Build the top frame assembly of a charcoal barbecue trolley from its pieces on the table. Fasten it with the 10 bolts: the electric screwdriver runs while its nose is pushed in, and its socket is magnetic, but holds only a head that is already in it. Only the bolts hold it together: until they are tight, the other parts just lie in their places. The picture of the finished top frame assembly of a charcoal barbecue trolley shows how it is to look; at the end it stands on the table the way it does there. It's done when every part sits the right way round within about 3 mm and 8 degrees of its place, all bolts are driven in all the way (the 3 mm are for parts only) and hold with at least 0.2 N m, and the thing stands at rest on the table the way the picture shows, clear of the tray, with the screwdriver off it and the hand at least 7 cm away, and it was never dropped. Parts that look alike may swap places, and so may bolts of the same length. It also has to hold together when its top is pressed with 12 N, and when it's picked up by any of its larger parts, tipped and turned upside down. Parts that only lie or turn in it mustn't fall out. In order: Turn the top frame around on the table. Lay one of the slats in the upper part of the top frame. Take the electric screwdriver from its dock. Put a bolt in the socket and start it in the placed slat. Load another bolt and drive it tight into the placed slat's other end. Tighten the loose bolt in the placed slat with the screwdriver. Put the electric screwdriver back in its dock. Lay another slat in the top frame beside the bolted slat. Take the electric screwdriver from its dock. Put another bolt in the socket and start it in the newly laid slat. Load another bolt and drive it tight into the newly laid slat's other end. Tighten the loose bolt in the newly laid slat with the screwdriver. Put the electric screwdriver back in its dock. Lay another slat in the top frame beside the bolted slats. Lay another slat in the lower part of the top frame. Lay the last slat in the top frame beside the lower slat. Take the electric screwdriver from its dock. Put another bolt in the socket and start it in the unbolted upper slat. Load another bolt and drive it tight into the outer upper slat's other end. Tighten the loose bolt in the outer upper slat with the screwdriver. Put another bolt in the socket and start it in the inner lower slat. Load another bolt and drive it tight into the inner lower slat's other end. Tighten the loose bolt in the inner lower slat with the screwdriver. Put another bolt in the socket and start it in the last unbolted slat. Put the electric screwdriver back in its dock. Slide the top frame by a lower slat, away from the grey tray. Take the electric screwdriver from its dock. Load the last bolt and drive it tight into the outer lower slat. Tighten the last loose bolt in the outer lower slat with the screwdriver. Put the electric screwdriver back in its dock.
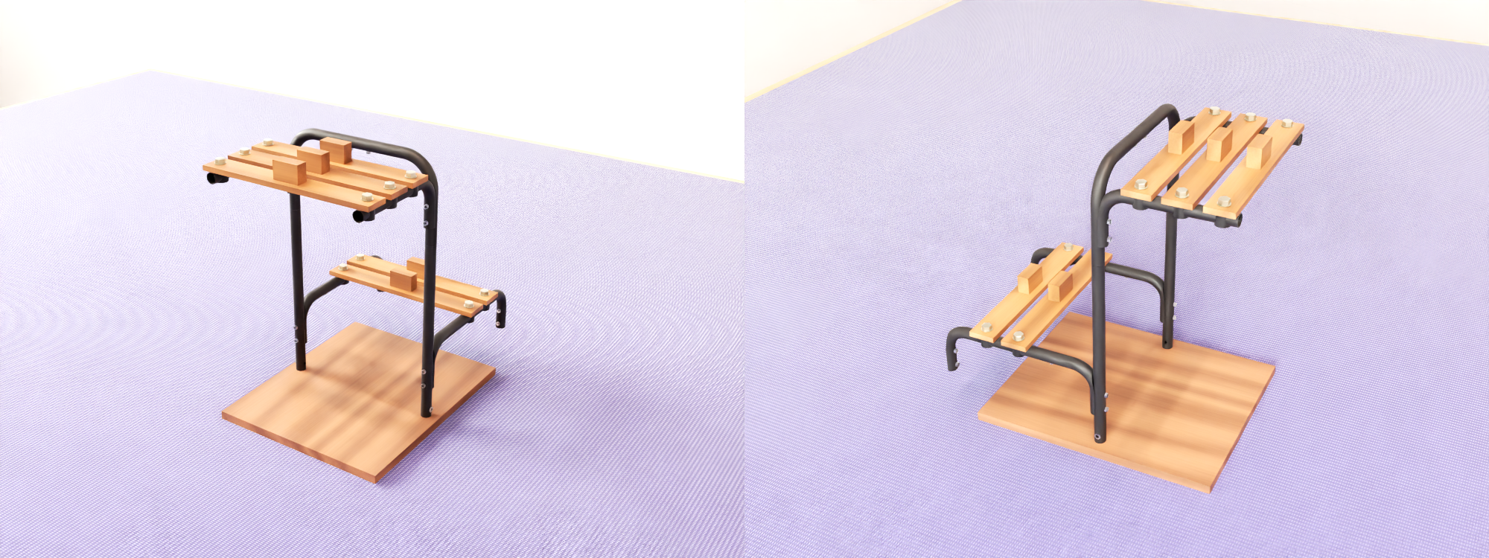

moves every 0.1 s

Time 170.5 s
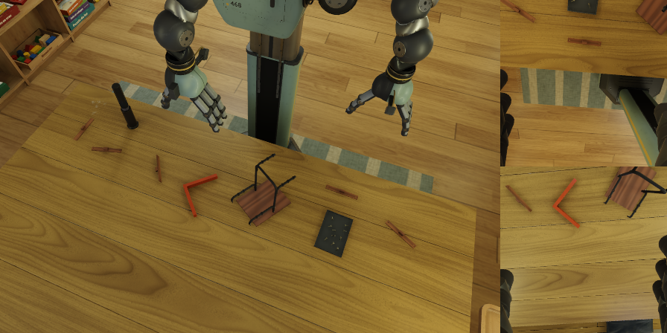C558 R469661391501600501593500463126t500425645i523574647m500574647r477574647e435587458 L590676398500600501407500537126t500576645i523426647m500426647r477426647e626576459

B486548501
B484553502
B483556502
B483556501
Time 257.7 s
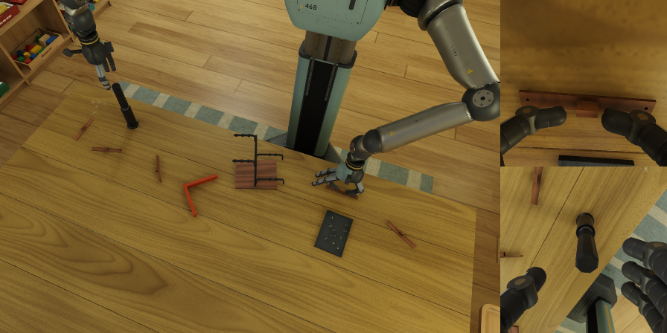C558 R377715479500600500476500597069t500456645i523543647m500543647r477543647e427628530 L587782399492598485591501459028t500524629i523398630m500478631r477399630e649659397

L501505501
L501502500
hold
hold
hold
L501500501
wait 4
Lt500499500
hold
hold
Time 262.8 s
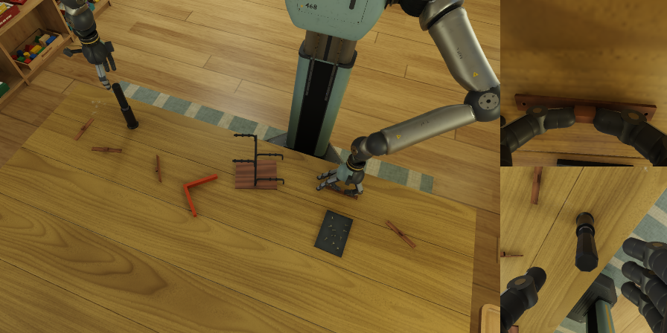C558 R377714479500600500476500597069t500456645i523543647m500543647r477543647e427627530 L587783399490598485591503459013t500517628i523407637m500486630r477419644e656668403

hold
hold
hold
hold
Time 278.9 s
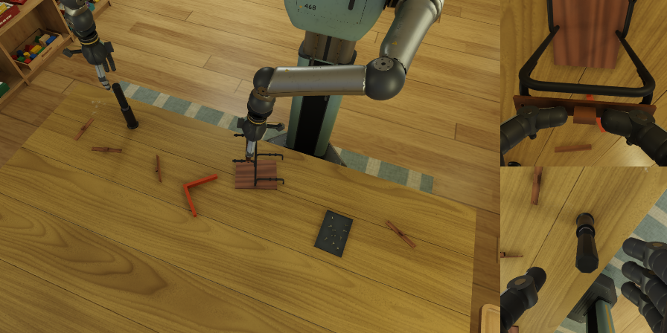C558 R377715479500600500476500597069t500456645i523543647m500543647r477543647e427627531 L501738419483598501497501400027t500523629i523397629m500479630r477397629e581643400

Rt500486503i500526499m500515502r500524499
Rt500478502i500543493m500522501r500543492
Rt500476500i500543487m500525499r500547484
Rt500483498i500529486r500529488
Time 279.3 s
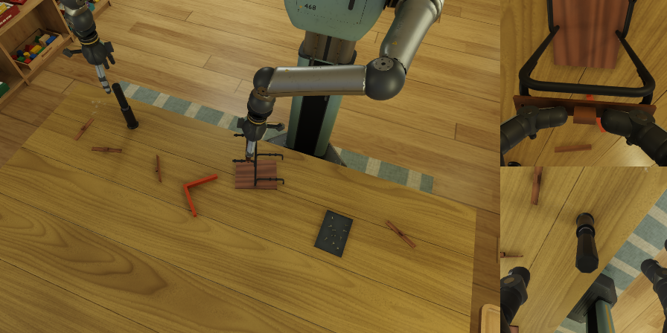C558 R377715479500600500476500597112t500436648i523585642m500565648r477585641e427627531 L501738419483598501497501400027t500523629i523397629m500479630r477397629e581643400

Ri500515490m500509498r500514491
Rt500493498r500508493
Rt500495498
Rt500497499i500504496
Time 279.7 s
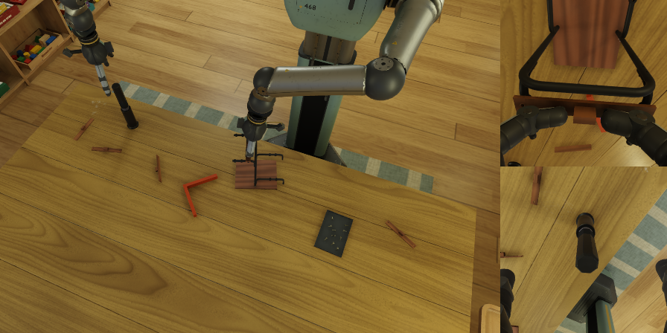C558 R377715479500600500476500597126t500425645i523599633m500574647r477601630e427627531 L501738419483598501497501400027t500523629i523397629m500479630r477397629e581643400

Ri500504496
hold
Ri500502498
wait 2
Ri500503498
Ri500505495
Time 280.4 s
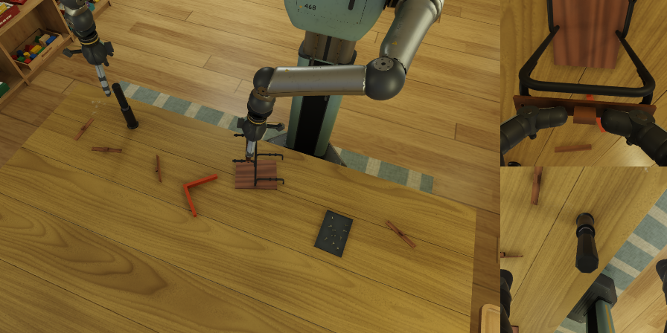C558 R377715479500600500476500597126t500424645i523599633m500574647r477603629e427627531 L501738419483598501497501400027t500523629i523397629m500479630r477397629e581643400

Ri500504496
Ri500503497
hold
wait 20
R502499501500501500500t500501500m500499500
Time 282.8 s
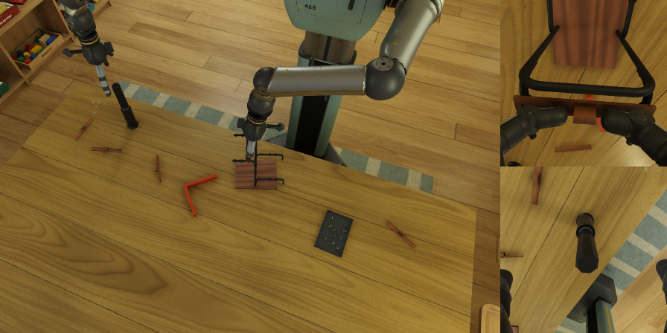C558 R377715479500600500476500597126t500424645i523602629m500574647r477603629e427627531 L501738419483598501497501400027t500523629i523397629m500479630r477397629e581643400

R503500501t500505502i500498502m500493503r500498502 L501495500
R503502501500501501500t500509503i500496504m500485504r500495504 L502490500
R504505503500502501500t500516505i500494505m500474506r500494505 L503484499
R505508504500504502500t500515504i500494505m500478504r500494505 L506482498t500502500m500497500
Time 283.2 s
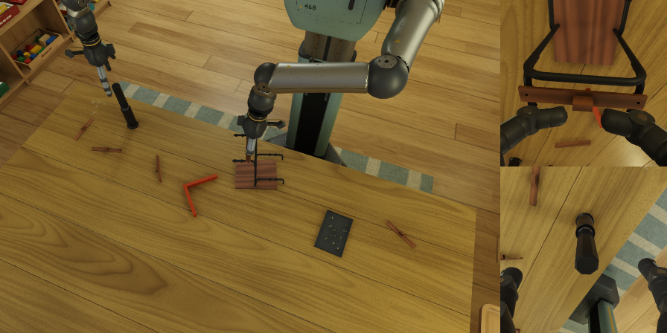C558 R377717480499600500479500598102t500435649i523597634m500554652r477598633e427628532 L501733419482598501497501400027t500523629i523397629m500479630r477397629e582641400

R506511504500504502500t500520503i500494505m500472501r500494505 L513484494500501499500
R506513504499504502500t500511501i500493505m500485500r500493505 L519488487500502499500
R506514504499504502500t500513500i500493505m500485498r500493504e500510506 L527495480500503498500t500505500m500495500
R505514503500504502500t500490495i500498502m500516495r500499501 L533503475499504498500t500502500m500498500
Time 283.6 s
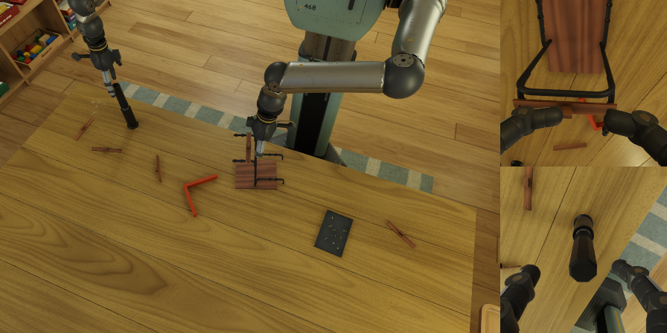C558 R379723481496600500485500599066t500450650i523590639m500533652r477590639e427631535 L511730412485599501494501400034t500526628i523397629m500475630r477397629e589638396

R504515502t500503495i500509493m500510495r500511492 L536508472499504498500t500505500m500496500e527497490
R503515501t500509495i500509493m500505496r500513491e499504497 L537512472499504498500t500502500m500499500
R503517502t500509497m500500498 L537516473499504498500t500505500m500496500e526502492
R502519503t500501498i500507494m500498499r500503497 L537518474500504497500t500501500m500499500
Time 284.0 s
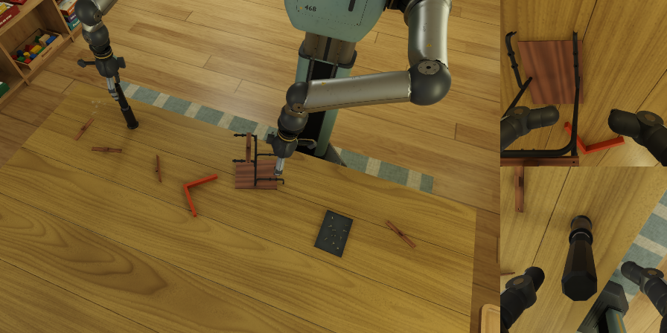C558 R380731482496600500486499599070t500455646i523597634m500542647r477601630e427634535 L526736400488599501487499401041t500530628i523397629m500472630r477397629e602638392

R501516500t500499499i500506494m500503499 L534513472499504498500t500504501m500496500
R502517501i500505496m500499500 L535517473499503498500t500501501m500499500
R502517501t500504500 L536518472499503498500t500504502m500496502
R502516501t500505500m500495500e499508495 L535518472500504498500t500501500m500499500
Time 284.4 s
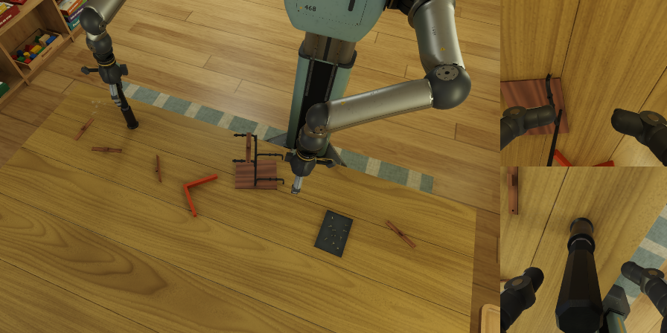C558 R380739482496600500486499599070t500454645i523602630m500542647r477599633e427635533 L541744388491600501482499402046t500533630i523397629m500469631r477397629e613640390

R502515501t500505500m500495500 L536518472500504498500t500504503m500496503e518504499
R501513500t500506500m500495500e499505493 L537518473499504498500t500504504m500496504
R501510500m500495500 L536516473499504498500t500507508m500493508e515501500
R501510503t500506500m500495500e500507496 L537518474499504497500t500503505m500499502
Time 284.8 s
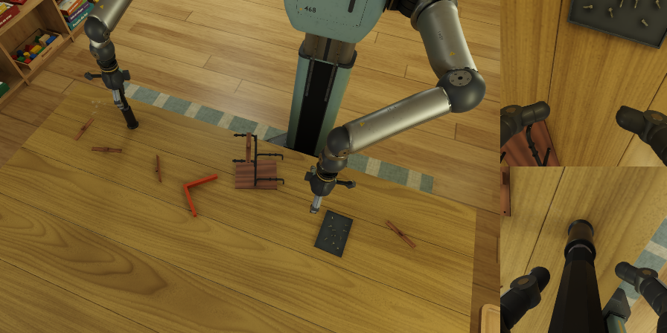C558 R380745482496600500486499599058t500460645i523603629m500536647r477599633e427637531 L556751375494600501476500403058t500538635i523397629m500463637r477397629e622642389

R501505499m500495500 L534513473499504498500t500504505m500497504e512501501
R502506502t500505500m500495500e500506497 L538517475500504498500t500499500m500500501
R501501498t500505500m500495500 L536513472499504498500t500503504m500496506e510502501
Rt500505500m500496500e500505498 L537516475499503498500t500501500m500500501
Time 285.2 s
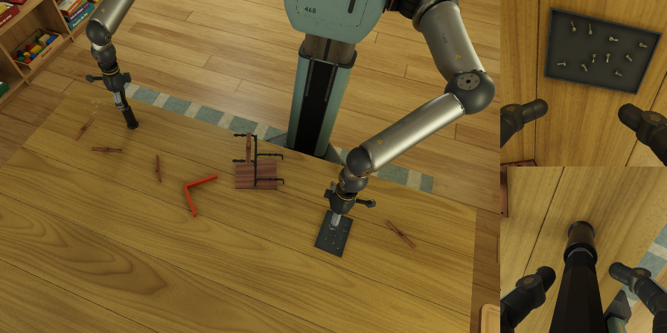C558 R380747481496600500486499599047t500465645i523603629m500530647r477599633e427638530 L572758364498600501470500405063t500541640i523397629m500460641r477397629e628644390

Rt500505500 L529510476499503499500t500503503m500497504e503502501
Rt500503499m500495499e500503499 L527512482500503498500t500501501m500499501
R501498500t500507498i500497502m500489497r500502499 L517506486499502499500t500504505m500495505e496502501
R502501503500501500500t500501500i500498502m500501500r500502498e500505500 L512507493t500507504m500493504
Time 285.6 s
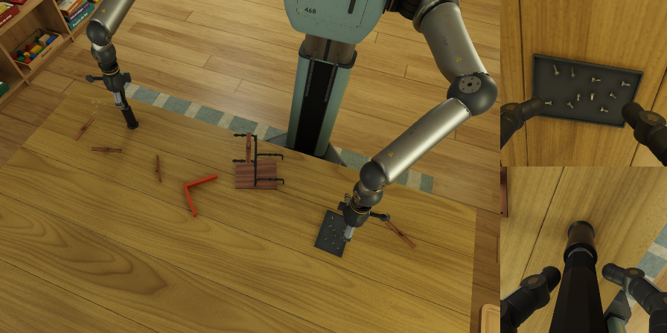C558 R380747481496600500486499599034t500471644i523601631m500523645r477599632e427637529 L581763356500600500467500406071t500545643i523397629m500456645r477397629e631646390

R501497499t500500501i500501499m500504501r500504497 L504500495t500509503m500491503e495500501
Rt500499501m500505501e500505499 Lt500510501m500490501
Lt500511500m500490500
Ri500502498 Lt500511500m500491500
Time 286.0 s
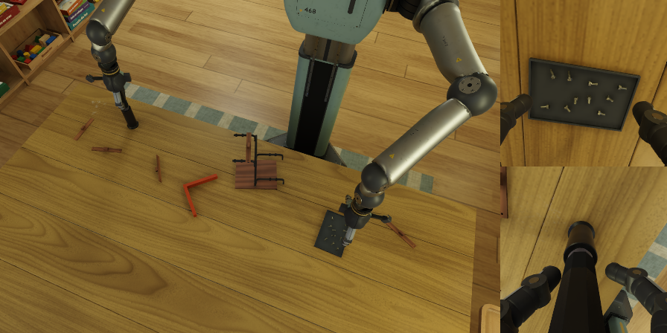C558 R380747481496600500487500599040t500470645i523600631m500528646r477601630e427638530 L582763356500600500467500406095t500557645i523397629m500444647r477397629e631646390

Lm500494500
Rr500502498
Lt500502500
hold
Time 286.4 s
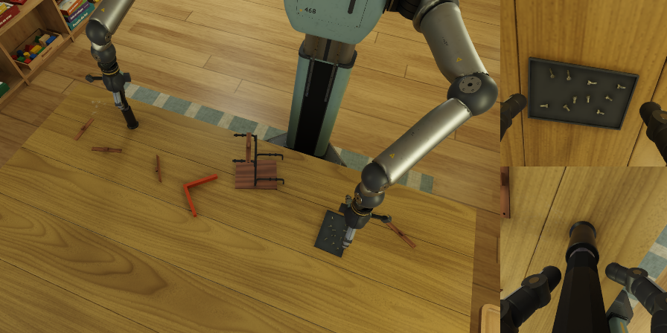C558 R380747481496600500487500599040t500470645i523600631m500528646r477601631e427638530 L582763356500600500467500406104t500562645i523397629m500440647r477397629e631646390

hold
hold
R501500501
R501501501
R502502501i500503497
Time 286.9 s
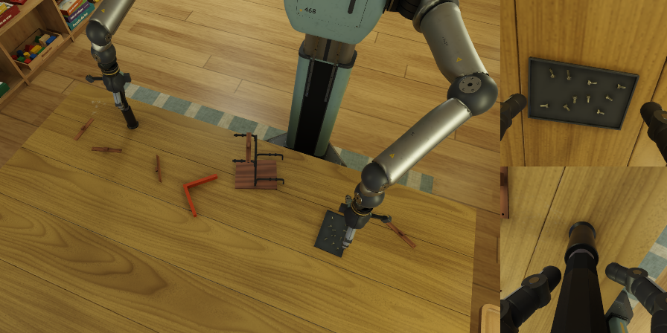C558 R380748481496600500487500599040t500470645i523600631m500528646r477601631e427638530 L582763356500600500467500406105t500563645i523397629m500440647r477397629e631646390

R502503500
R501503500
R501503501
R501504502
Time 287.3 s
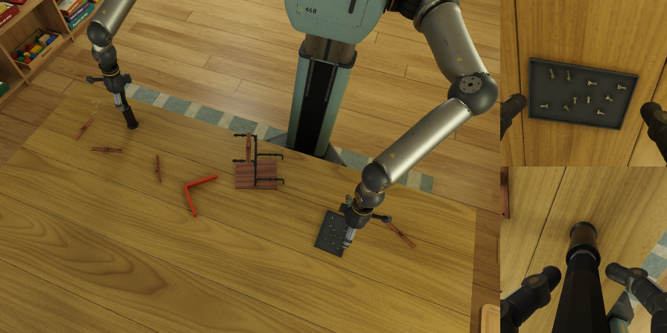C558 R380749481495600499487500599040t500470645i523600631m500528646r477601631e426639529 L582763356500600500467500406105t500563645i523397629m500440647r477397629e631646390

hold
hold
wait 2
Re500508500
hold
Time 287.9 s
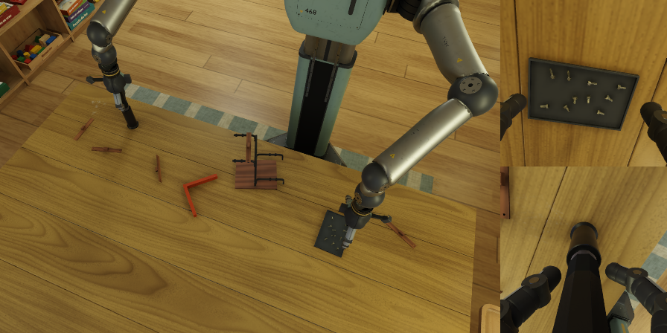C558 R380749481495600499487500599040t500470645i523600631m500528646r477601631e427640530 L582764356500600500467500406105t500563645i523397629m500440647r477397629e631646390

hold
L500498500
Rt500503500i500503498m500498500r500502498
Rt500502500
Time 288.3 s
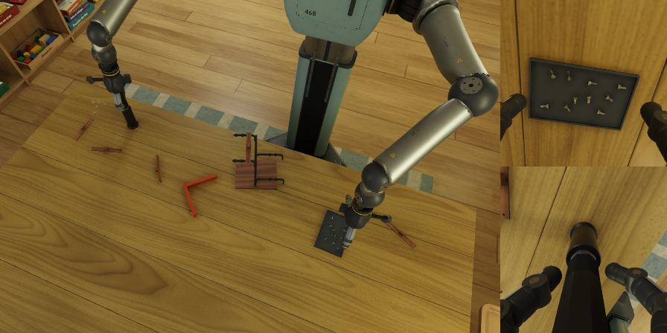C558 R380749481495600499487500599038t500471645i523601631m500527646r477601631e427640530 L582763356500600500467500406105t500563645i523397629m500440647r477397629e632647390

Rt500508498i500500499m500489497r500499500
Rt500514496i500495504m500479493r500497502
Rt500516495i500494505m500478492r500495504
Rt500497501i500502498m500505502r500504497
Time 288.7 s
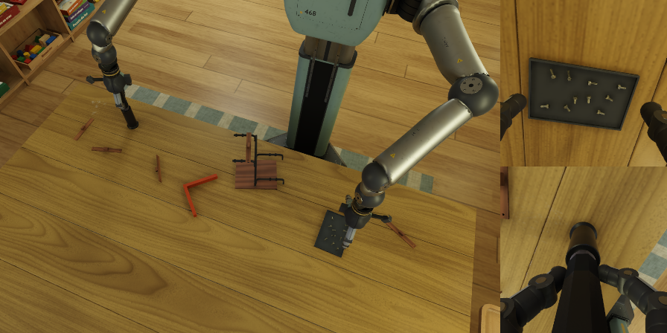C558 R380749481495600499487500599023t500478644i523597634m500519644r477594637e427640530 L582763356500600500467500406105t500563645i523397629m500440647r477397629e632647390

Rt500500501i500504497m500500501r500508493
Rt500506499i500500501m500491498r500505495
R501504502t500512497i500494505m500482494r500499501
Rt500510497m500484495r500495504
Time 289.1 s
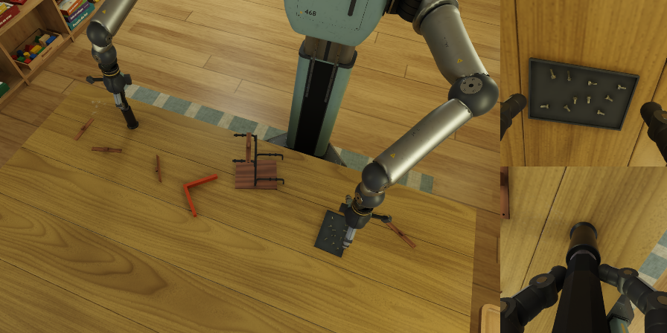C558 R380749481495600499487500599023t500478644i523597634m500519645r477596635e427640530 L582763356500600500467500406105t500563645i523397629m500440647r477397629e632647390

Rt500514495i500494505m500478491r500496503
Rt500519493i500493505m500472487r500496503
Rt500519492m500472486r500496503
Rt500521492m500470486
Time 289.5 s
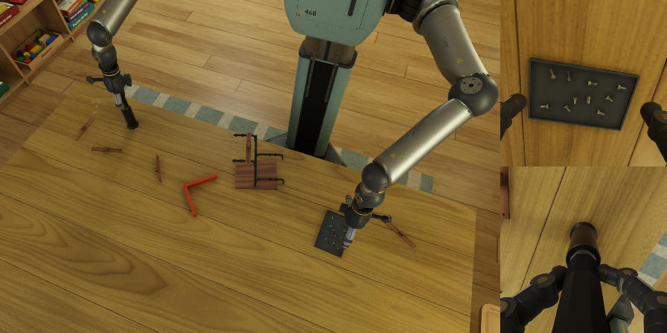C558 R380749481495600499487500599022t500479644i523590639m500518645r477591639e427640530 L582763356500600500467500406105t500563645i523397629m500440647r477397629e631647390

Ri500495503
Ri500495503r500498501
Rm500470485
Ri500497502
Ri500497501r500497501
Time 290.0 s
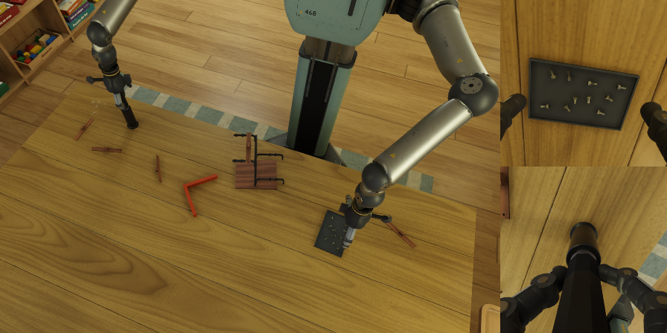C558 R380749481495600499487500599022t500479644i523584643m500518645r477588640e427640530 L582763356500600500467500406105t500563645i523397629m500440647r477397629e631647390

Ri500498501r500496502
Rr500495503
Ri500498501r500495503e501518504
Le497501500
Rm500470486r500498501e500508500
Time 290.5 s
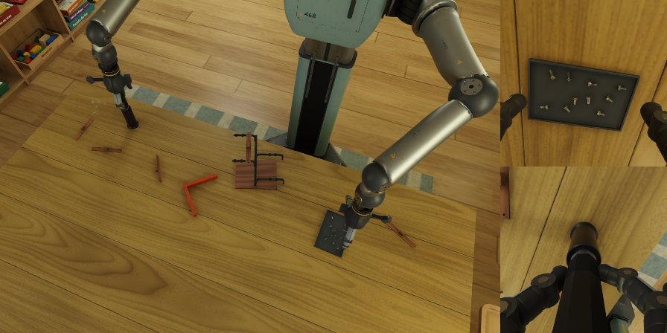C558 R380749481495600499487500599022t500479644i523581644m500518645r477582644e427644532 L582764356500600500467500406105t500563645i523397629m500440647r477397629e632647390

Ri500498500
hold
Ri500498501
hold
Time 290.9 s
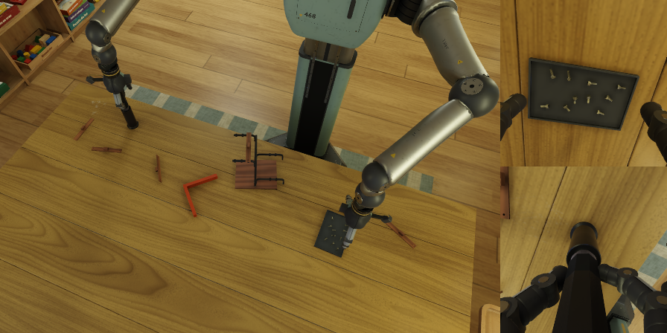C558 R380749481495600499487500599022t500479644i523579645m500518645r477581644e427645532 L582763356500600500467500406105t500563645i523397629m500440647r477397629e632647390

hold
hold
Ri500499500
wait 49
Lt500498500
L500500501500499500500m500501500
L500500502500496500500m500500499
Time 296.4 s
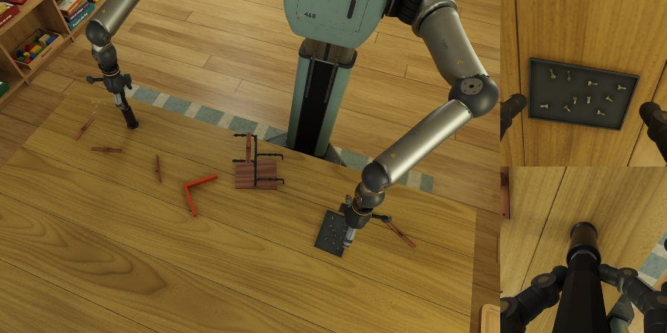C558 R380749481495600499487500599022t500479644i523577645m500518645r477581644e427645532 L582763356500600500467500405104t500561645i523397629m500440647r477397629e632648390

L499502504500491500500t500496500m500503500
L498503505500485501500i500501501m500505501r500501501
L497504506500481501500t500490501i500504504m500516501r500505504
L497504507500478501500t500483501i500506505m500526500r500506505
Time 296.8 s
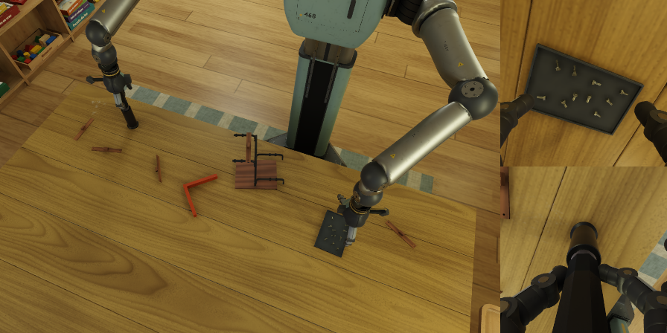C558 R380749481495600499487500599022t500479644i523577645m500518645r477581644e427645532 L581765358499600500491500400086t500555645i523399631m500451648r477400631e633650390

L497505508501476501500t500481500i500506505m500526498r500506505
L498506508501475501500t500476498i500506505m500529495r500506505
L498506507501475502500t500484498i500506505m500517496r500506505
L497506508501476502500t500485497i500507505m500514496r500507505
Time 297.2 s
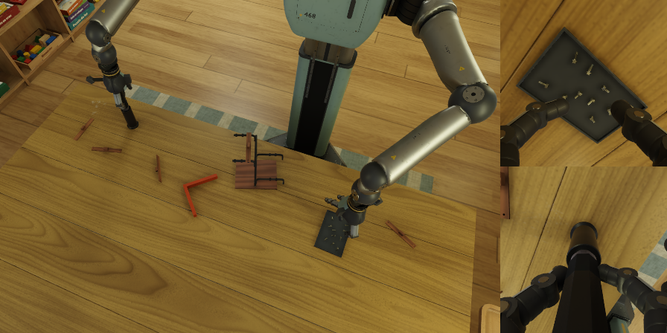C558 R380749481495600499487500599022t500479644i523577645m500518645r477581644e427645532 L580768361496600500528501404034t500533645i523407637m500481643r477407637e636655391

L497505508501476501500t500490496i500507505m500506497r500507504
L496505508501475501500t500491496m500506497r500505503
L497505508501476501500t500512499i500500499m500482496e502507502
L498505508501476501500t500503492i500491493m500490492r500487491
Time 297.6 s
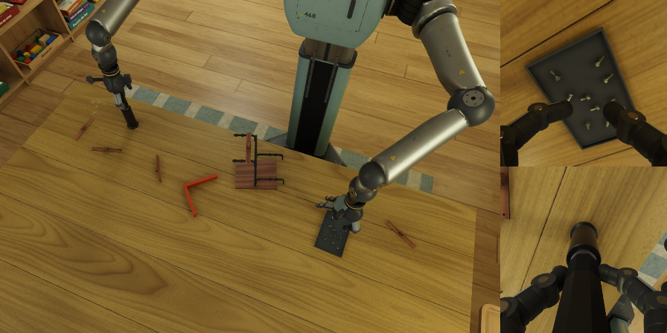C558 R380749481495600499487500599022t500479644i523577645m500518645r477581644e427644532 L578770364495600500561503421034t500530642i523412641m500479639r477412640e637658392

L497505507501476501500t500500488m500491492
L497505508502476501500t500499491i500486489m500491497r500488490
L497505508502476501500t500510500m500490499
L497505508501476501500t500508498m500496497
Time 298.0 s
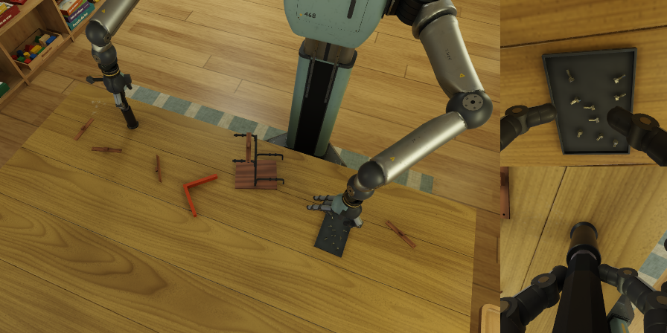C558 R380749481495600499487500599022t500479644i523577645m500518645r477581644e427644532 L576773367493600501585506448045t500531633i523399631m500468633r477399630e639662393

L496505508502475502500t500503497m500503497
L496504508502475502500t500496497m500508498
L498504508502478501500t500492498m500510499
L499503506501481501500t500491499m500511500e501504501
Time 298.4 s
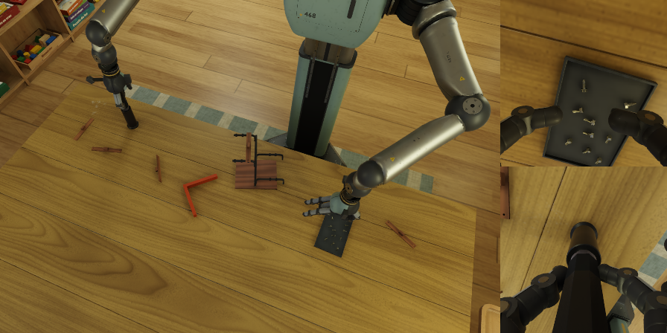C558 R380749481495600499487500599022t500479644i523577645m500518645r477581644e427644532 L575775371491600501598509480034t500528629i523397629m500477631r477398629e641667395

L499502505501485501500t500490500m500512500
L499501503501490501500t500490500m500505500
L499501502t500491500m500505500
L500500501500499500500t500500499m500502499
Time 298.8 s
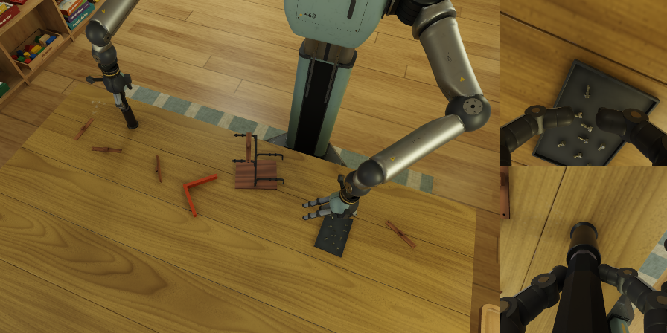C558 R380749481495600499487500599022t500479644i523577645m500518645r477581644e427645532 L574775372490600501599510493015t500518630i523397629m500485631r477398629e641668395

Lt500501498i500501501m500509497r500502502
Lt500496496i500504504m500515492r500504503
Lt500491494i500508506m500517490r500506505
Lt500491496i500507506m500510494r500506505
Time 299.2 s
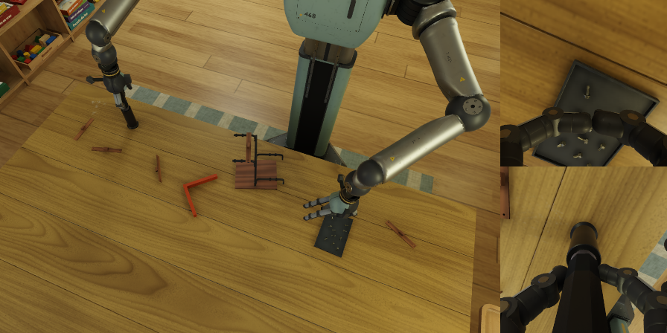C558 R380749481495600499487500599022t500479644i523577645m500518645r477581644e427645532 L574775372490600501599510493000t500516626i523402633m500499624r477401632e641668395

Lt500499503i500496496m500489507r500497498
Lt500500503r500495496
Lt500501503i500496496r500495496
Li500498498
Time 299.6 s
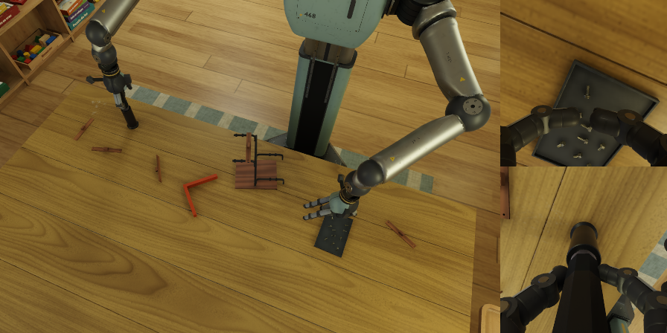C558 R380749481495600499487500599022t500479644i523577645m500518645r477581644e427645532 L574775372490600501599510493008t500515629i523402633m500489631r477398630e641668395

hold
Li500498498m500499500
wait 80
L500500501
L500504502
L500509504500500501500
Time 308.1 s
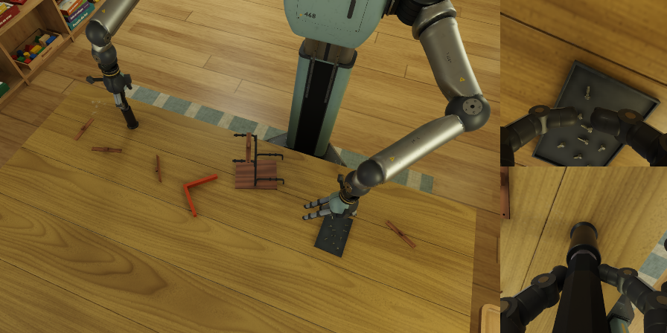C558 R380749481495600499487500599022t500479644i523577645m500518645r477581644e427645532 L574776372490600500599510493010t500515629i523405635m500488631r477397629e641668395

L500512505500500502500
L501513503500500502500
L501511502
L500508502
